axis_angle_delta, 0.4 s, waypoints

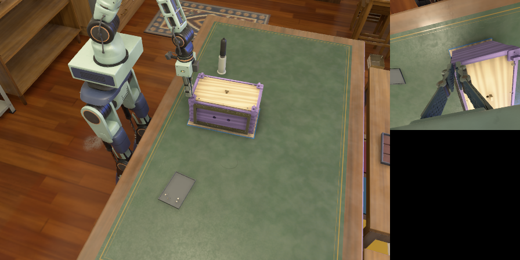R 375 13 957, 7 0 -100, -5 100 0, 7. Base. Camera 738 -1001 2000, -20 60 -77, 95 31 -1

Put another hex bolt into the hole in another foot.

position: -0.1 0.2 -0.2; rotation: 0.55 0.26 -0.79 0.8; gripper: 0.6
base: 0.0 0.0 0.0
